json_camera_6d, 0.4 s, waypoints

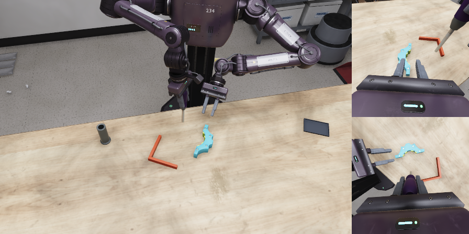R 33 -63 1156, 16 67 72, -47 69 -54, 29. L 141 -21 1266, -30 95 -1, -93 -29 21, 29. Base. Camera 1108, 0 -62 -79
{"right": {"position": [0.033, -0.063, 1.156], "rotation": [0.866, 0.254, -0.430, -0.473, 0.694, -0.542], "gripper": 0.029}, "left": {"position": [0.141, -0.021, 1.266], "rotation": [-0.197, -0.076, -0.977, -0.934, -0.287, 0.211], "gripper": 0.029}, "base": [0.000, 0.000, 0.000]}

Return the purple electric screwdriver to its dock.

{"right": {"position": [-0.041, -0.069, 1.139], "rotation": [0.817, 0.325, -0.475, -0.558, 0.652, -0.514], "gripper": 0.000}, "left": {"position": [0.141, -0.043, 1.240], "rotation": [-0.198, -0.076, -0.977, -0.934, -0.286, 0.212], "gripper": 0.029}, "base": [0.000, 0.000, 0.000]}
